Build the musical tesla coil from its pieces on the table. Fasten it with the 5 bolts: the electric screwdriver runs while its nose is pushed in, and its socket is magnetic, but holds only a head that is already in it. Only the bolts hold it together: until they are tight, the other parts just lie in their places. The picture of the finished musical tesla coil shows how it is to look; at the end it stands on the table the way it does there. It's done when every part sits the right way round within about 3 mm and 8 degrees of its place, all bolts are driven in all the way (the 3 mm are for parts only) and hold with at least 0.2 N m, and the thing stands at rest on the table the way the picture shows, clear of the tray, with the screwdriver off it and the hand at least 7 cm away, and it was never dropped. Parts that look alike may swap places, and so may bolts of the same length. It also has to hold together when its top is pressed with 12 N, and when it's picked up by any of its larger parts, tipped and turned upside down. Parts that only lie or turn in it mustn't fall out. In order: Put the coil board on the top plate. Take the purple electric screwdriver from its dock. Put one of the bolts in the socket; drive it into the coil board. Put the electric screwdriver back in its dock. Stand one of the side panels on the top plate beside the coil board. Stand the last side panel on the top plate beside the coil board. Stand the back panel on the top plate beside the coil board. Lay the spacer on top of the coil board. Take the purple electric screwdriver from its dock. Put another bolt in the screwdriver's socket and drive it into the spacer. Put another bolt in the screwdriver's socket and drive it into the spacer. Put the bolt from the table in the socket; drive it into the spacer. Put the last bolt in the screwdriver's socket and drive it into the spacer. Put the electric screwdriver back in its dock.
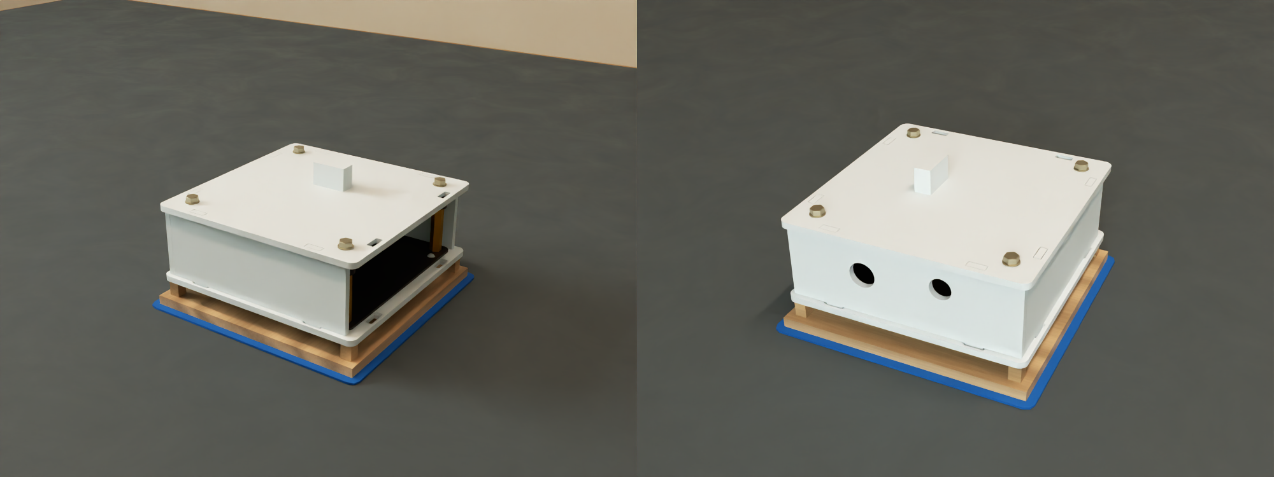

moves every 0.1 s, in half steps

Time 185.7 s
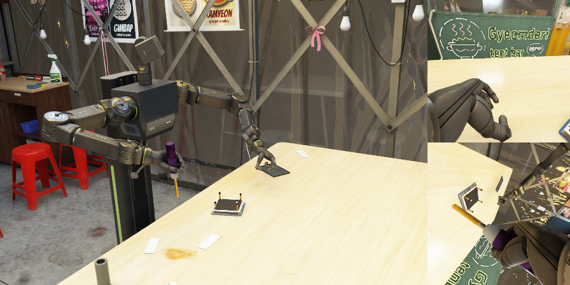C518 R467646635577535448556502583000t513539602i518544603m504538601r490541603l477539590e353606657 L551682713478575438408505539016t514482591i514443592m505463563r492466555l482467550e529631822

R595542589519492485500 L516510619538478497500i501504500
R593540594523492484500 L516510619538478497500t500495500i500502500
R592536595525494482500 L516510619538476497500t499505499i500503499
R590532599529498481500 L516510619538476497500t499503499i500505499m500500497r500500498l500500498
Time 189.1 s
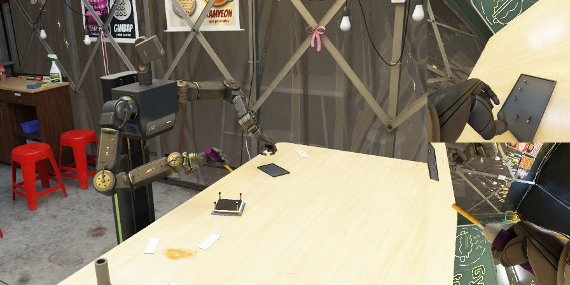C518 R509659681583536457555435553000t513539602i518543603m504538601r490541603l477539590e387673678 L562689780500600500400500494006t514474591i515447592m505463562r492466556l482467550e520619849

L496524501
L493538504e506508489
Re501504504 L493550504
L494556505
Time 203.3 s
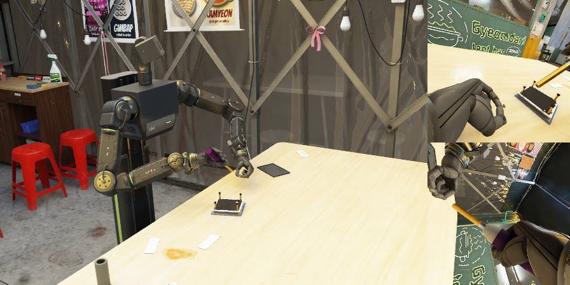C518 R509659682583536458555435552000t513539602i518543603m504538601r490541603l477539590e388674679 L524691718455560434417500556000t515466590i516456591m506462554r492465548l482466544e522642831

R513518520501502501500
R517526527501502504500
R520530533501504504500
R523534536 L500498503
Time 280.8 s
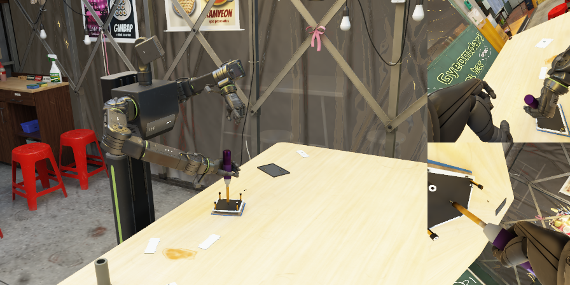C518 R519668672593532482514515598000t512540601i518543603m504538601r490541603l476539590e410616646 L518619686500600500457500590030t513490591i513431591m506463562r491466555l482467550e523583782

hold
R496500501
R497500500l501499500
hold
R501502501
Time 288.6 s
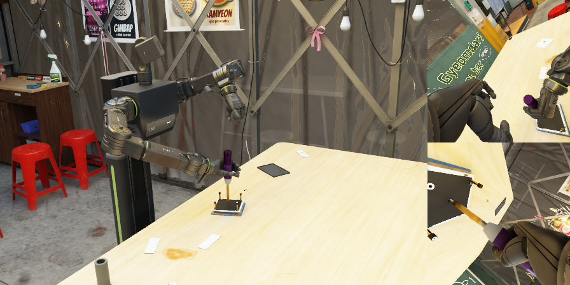C518 R519668672593531482514514598000t512540602i518543603m504538601r490541603l477539590e410617646 L518619686500600500457500590030t513490591i513431591m506463562r491466555l482467550e523582782

R499498501
hold
R500498500
hold
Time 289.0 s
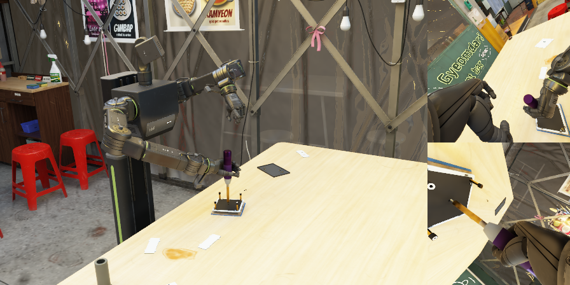C518 R519668672593531482514514598000t512540602i518543603m504538601r490541603l477539590e410617646 L518619686500600500457500590030t513490591i513431591m506463562r491466555l482467550e523582782

hold
R500498503
R498498504
hold
hold
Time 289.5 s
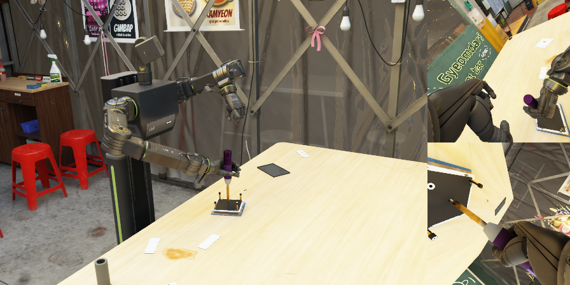C518 R519668672593531482514514598000t512540602i518543603m504538601r490541603l477539590e410617646 L518619686500600500457500590030t513490591i513431591m506463562r491466555l482467550e523582782

hold
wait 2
Re493524501
hold
R500498503
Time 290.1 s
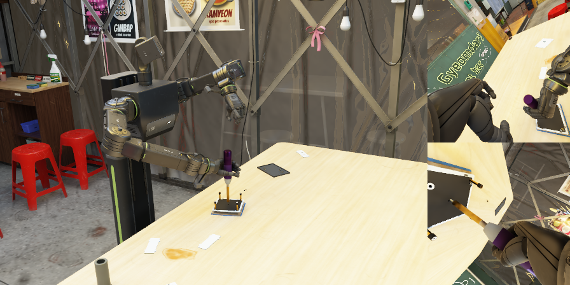C518 R519668672593531483514514598000t512540602i518543603m504538601r490541603l477539590e409619646 L518619686500600500457500590030t513490591i513431591m506463562r491466555l482467550e523583782

R500500503
R498500504
R497498503
hold
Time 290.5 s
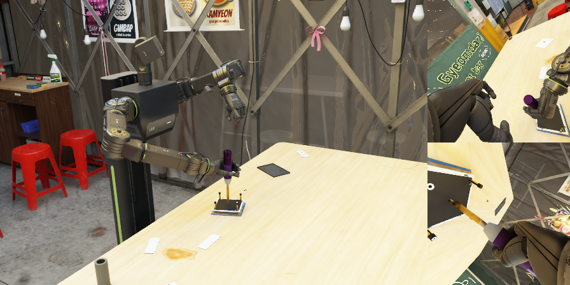C518 R519668672593531482514514598000t512540602i518543603m504538601r490541603l477539590e408620646 L518619686500600500457500590030t513490591i513431591m506463562r491466555l482467550e523583782

R497498500
R499498499
R500498500
R501498501
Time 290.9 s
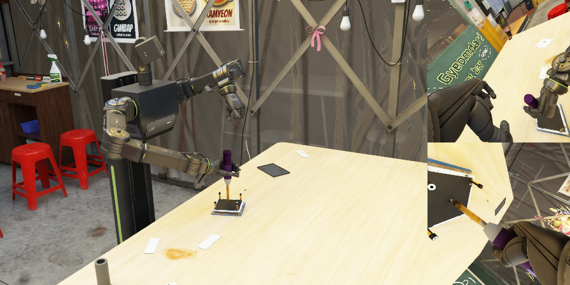C518 R519668672593531482514514598000t512540602i518543603m504538601r490541603l477539590e408620646 L518619686500600500457500590030t513490591i513431591m506463562r491466555l482467550e523583782

R503498503
R501498504
R500498506
R497498506
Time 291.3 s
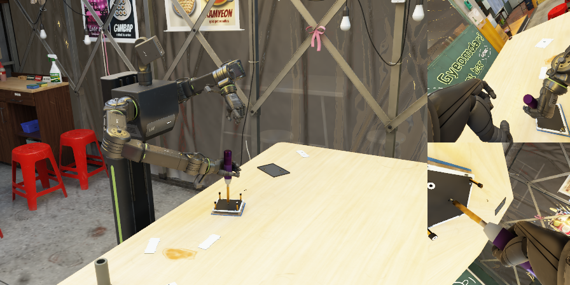C518 R519668672593531482514514598000t512540602i518543603m504538601r490541603l477539590e409620646 L518619686500600500457500590030t513490591i513431591m506463562r491466555l482467550e523583782

hold
R496500501
R497498500
R499498499
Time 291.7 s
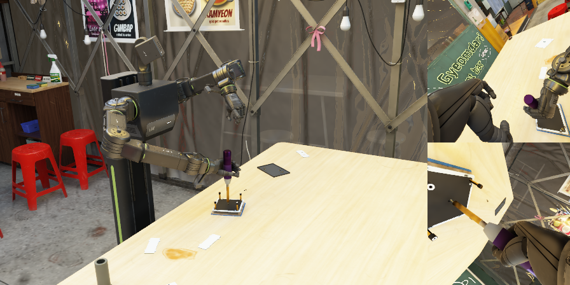C518 R519668672593531482514514598000t512540602i518543603m504538601r490541603l477539590e408620646 L518619686500600500457500590030t513490591i513431591m506463562r491466555l482467550e523583782

hold
R503498500
hold
R500498503
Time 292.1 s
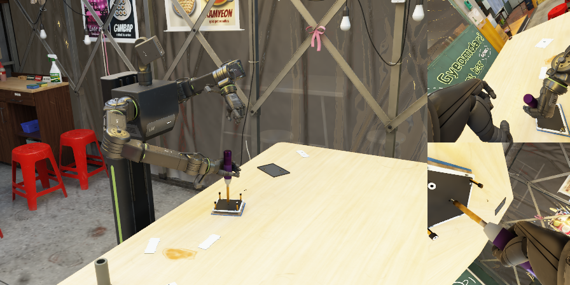C518 R519668672593531482514514598000t512540602i518543603m504538601r490541603l477539590e408620646 L518619686500600500457500590030t513490591i513431591m506463562r491466555l482467550e523583782

R498498504
Rl499499500
hold
hold
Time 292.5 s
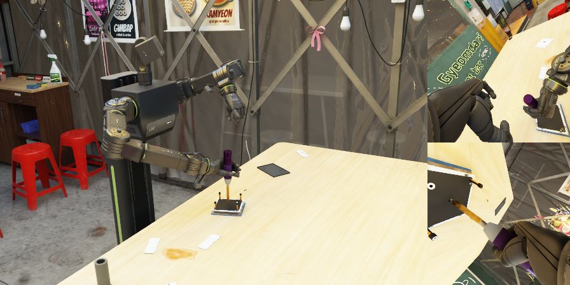C518 R519668672593531482514514598000t512540602i518543603m504538601r490541603l477539591e408620646 L518619686500600500457500590030t513490591i513431591m506463562r491466555l482467550e523583782

hold
hold
Re497516503
hold
R500500503
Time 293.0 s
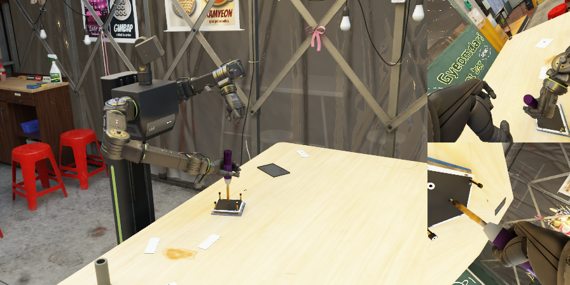C518 R519668672593531483514514598000t512540602i518543603m504538601r490541603l477539591e408621646 L518619686500600500457500590030t513490591i513431591m506463562r491466555l482467550e523582782

Rt508526484l500499499
R497500506
hold
R496498501
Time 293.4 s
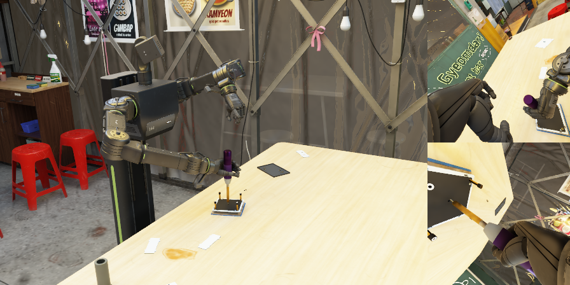C518 R519668673593531482514514598000t512540602i518543603m504538601r490541603l477539590e408622646 L518619686500600500457500590030t513490591i513431591m506463562r491466555l482467550e523582782

hold
R499498499
R501500499
R503498500
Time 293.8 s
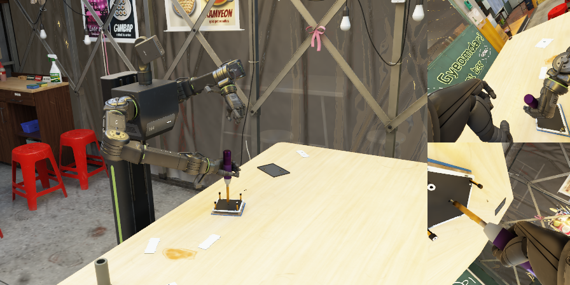C518 R519668672593531482514514598000t512540602i518543603m504538601r490541603l477539590e407622646 L518619686500600500457500590030t513490591i513431591m506463562r491466555l482467550e523582782

hold
R501498504
R500498506
R497498506
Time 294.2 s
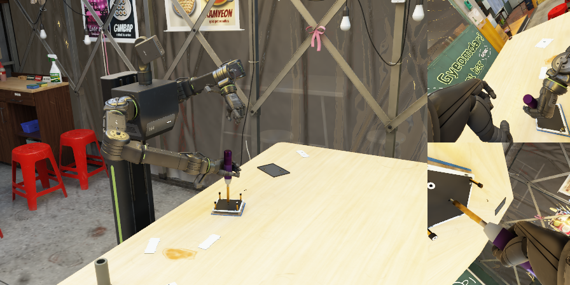C518 R519668672593531482514514598000t512540602i518543603m504538601r490541603l477539590e408622646 L518619686500600500457500590030t513490591i513431591m506463562r491466555l482467550e523582782

R496498504
R496498501
hold
R499500499
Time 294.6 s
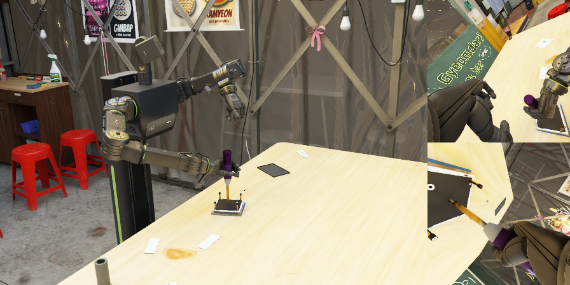C518 R519668672593531482514514598000t512540602i518543603m504538601r490541603l477539590e407622646 L518619686500600500457500590030t513490591i513431591m506463562r491466555l482467550e523582782

hold
R501498499
R501498501
hold
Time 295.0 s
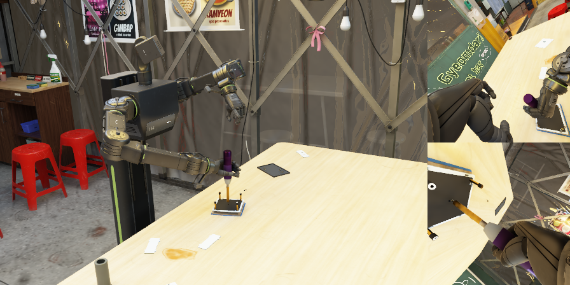C518 R519668672593531482514514598000t512540602i518543603m504538601r490541603l477539590e408622646 L518619686500600500457500590030t513490591i513431591m506463562r491466555l482467550e523582782

R498500504
hold
hold
hold
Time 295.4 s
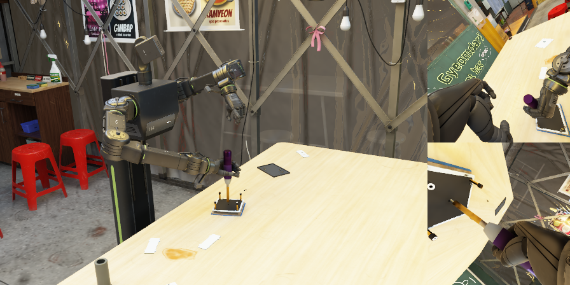C518 R519668672593531482514514598000t512540602i518543603m504538601r490541603l477539590e408622646 L518619686500600500457500590030t513490591i513431591m506463562r491466555l482467550e523582782

hold
hold
Re499512501
hold
hold
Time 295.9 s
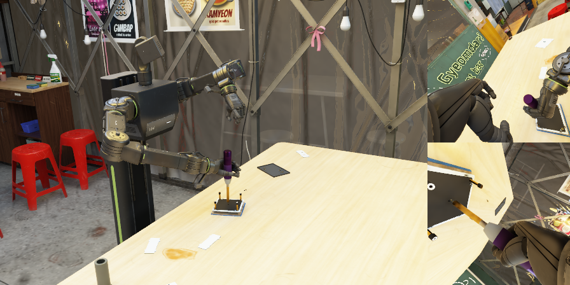C518 R519668672593531482514514598000t512540602i518543603m504538601r490541603l477539590e407623646 L518619686500600500457500590030t513490591i513431591m506463562r491466555l482467550e523582782

hold
hold
hold
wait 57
R499498501
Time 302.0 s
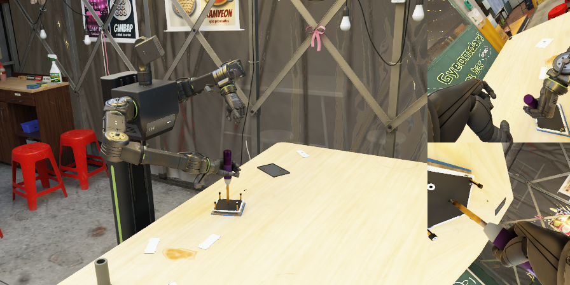C518 R519668672593531482514514598000t512540602i518543603m504538601r490541603l477539590e407623646 L518619686500600500457500590030t513490591i513431591m506463562r491466555l482467550e523582782

R499496501
R499494501
R500492500
R499490499
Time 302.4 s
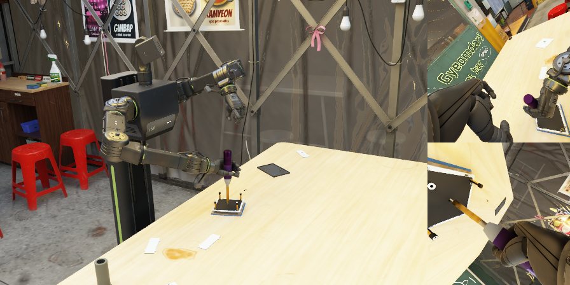C518 R519668672593531482514514598000t512540602i518543603m504538601r490541603l477539590e407623646 L518619686500600500457500590030t513490591i513431591m506463562r491466555l482467550e523582782

R499490499
R499492499
hold
hold
hold
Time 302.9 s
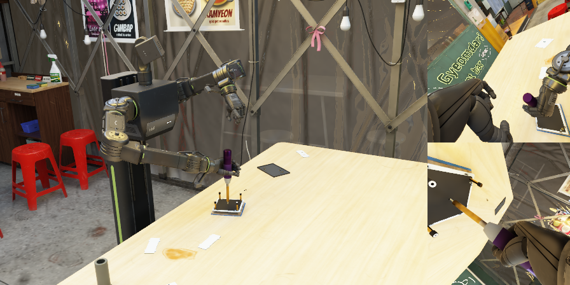C518 R519667671593531482514514598000t512540602i518543603m504538601r490541603l477539590e407623646 L518619686500600500457500590030t513490591i513431591m506463562r491466555l482467550e523582782

hold
hold
hold
Rl499499500
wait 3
R500500503
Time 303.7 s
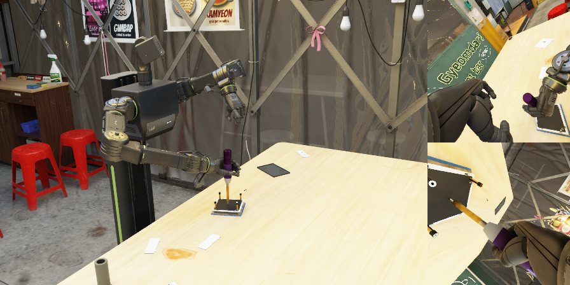C518 R519667671593531482514514598000t512540602i518543603m504538601r490541603l477540590e407623646 L518619686500600500457500590030t513490591i513431591m506463562r491466555l482467550e523582782

R501502504
R503502503
R503502503
hold
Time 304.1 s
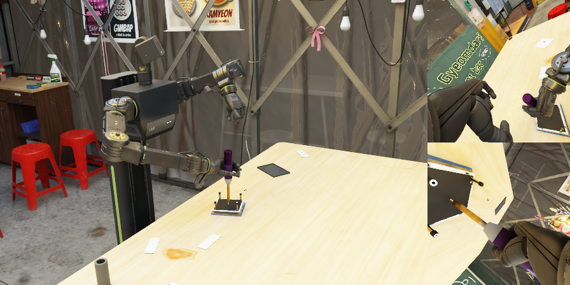C518 R520668671593531482514514598000t512540602i518543603m504538601r490541603l477540590e407623646 L518619686500600500457500590030t513490591i513431591m506463562r491466555l482467550e523582782

R500500506
R497498506
hold
R496498501
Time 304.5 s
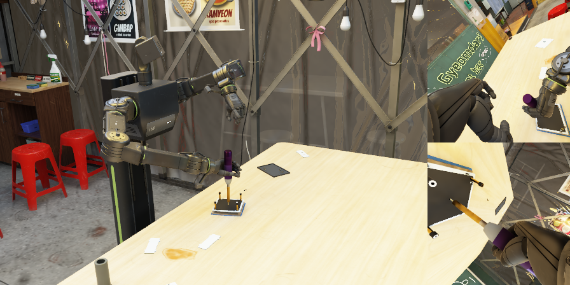C518 R520668672593531482514514598000t512540602i518543603m504538601r490541603l477540590e407623646 L518619686500600500457500590030t513490591i513431591m506463562r491466555l482467550e523582782

R497498500
R500498500
R501498501
R503498506l500498499
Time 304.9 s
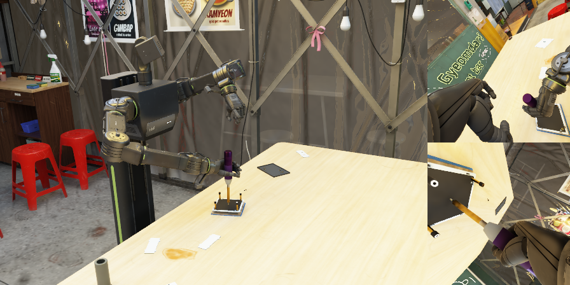C518 R520668671593531482514514598000t512540601i518543603m504538601r490541603l477540590e407623646 L518619686500600500457500590030t513490591i513431591m506463562r491466555l482467550e523582782

hold
R498498507
R496498504
R496498501
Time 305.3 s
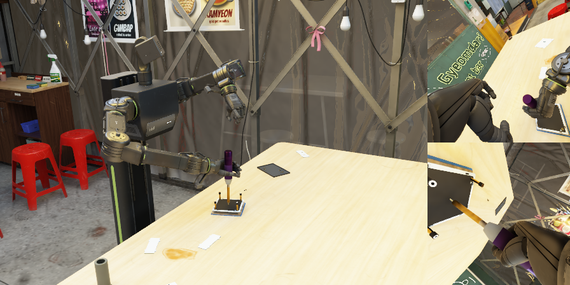C518 R520668672593531482514514598000t512540601i518543603m504538601r490541603l477539590e408623646 L518619686500600500457500590030t513490591i513431591m506463562r491466555l482467550e523582782

R497498500
R500498500
R501498501l499499500
hold
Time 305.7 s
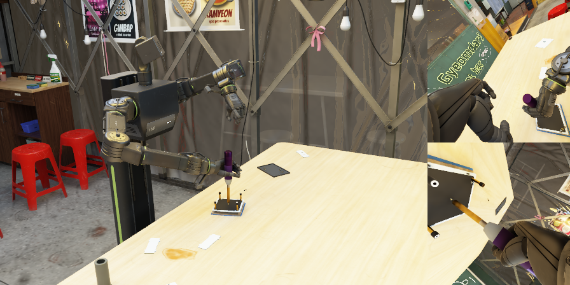C518 R520668671593531482514514598000t512540601i518543603m504538601r490541603l477539590e408624646 L518619686500600500457500590030t513490591i513431591m506463562r491466555l482467550e523582782

R500496506
hold
R497498506
hold
hold
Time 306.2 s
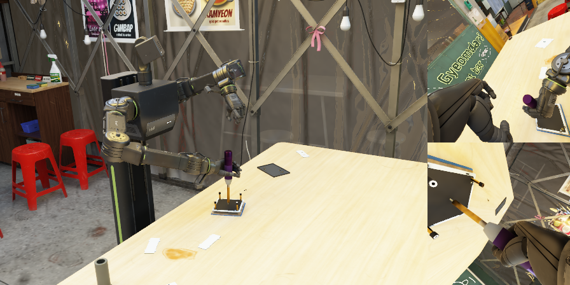C518 R520668672593531482514514598000t512540601i518543603m504538601r490541603l477539590e408624646 L518619686500600500457500590030t513490591i513431591m506463562r491466555l482467550e523582782

R499500501
hold
R499502501
R497502503
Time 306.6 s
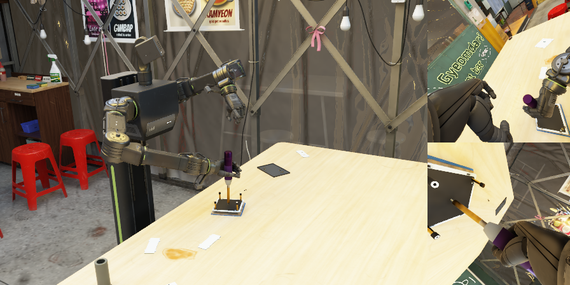C518 R520669672593531482514514598000t512540601i518543603m504538601r490541603l477539590e408624646 L518619686500600500457500590030t513490591i513431591m506463562r491466555l482467550e523582782

R497502503
R497502503
R499502501
R499502501
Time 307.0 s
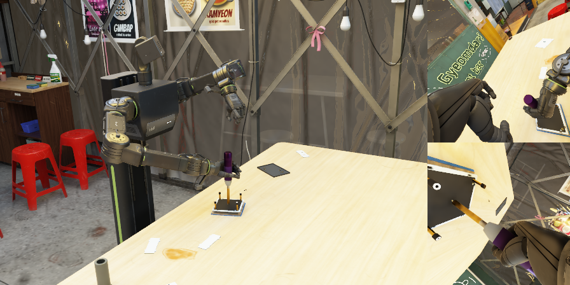C518 R519669672593531482514514598000t512540601i518543603m504538601r490541603l477539590e407625646 L518619686500600500457500590030t513490591i513431591m506463562r491466555l482467550e523582782

R500502503
R500502503
hold
R499498501
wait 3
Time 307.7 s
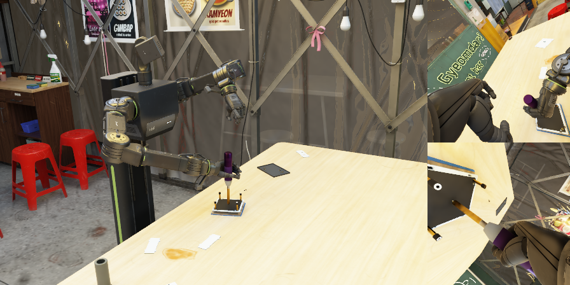C518 R520670671593531482514514598000t512540601i518543603m504538601r490541603l477539590e408625646 L518619686500600500457500590030t513490591i513431591m506463562r491466555l482467550e523582782

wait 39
L497504500
L494512497
L492526488
L487540480
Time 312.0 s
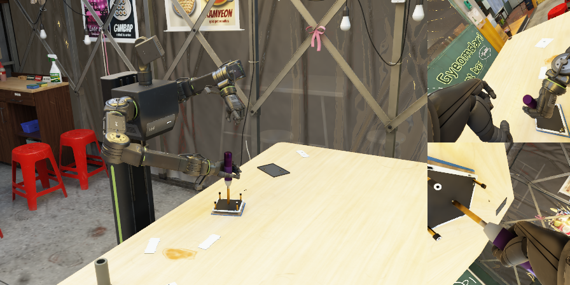C518 R520670671593531482514514598000t512540601i518543603m504538601r490541603l477539590e408625646 L517621685500600500457500590030t513490591i513431591m506463562r491466555l482467550e523583781

L485552473
L484560468
L481564465
L480568464
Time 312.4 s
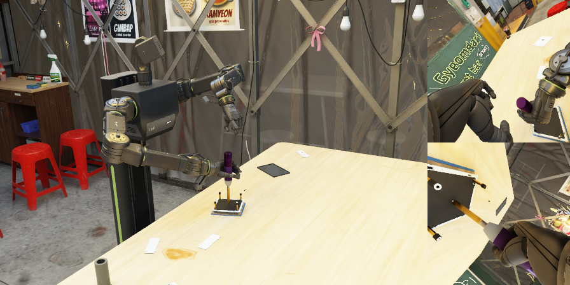C518 R520670671593531482514514598000t512540601i518543603m504538601r490541603l477539590e408625646 L515628681500600500457500590030t513490591i513431591m506463562r491466555l482467550e522587776

L480570464e489532459
L481568465
L483562473
L487554480
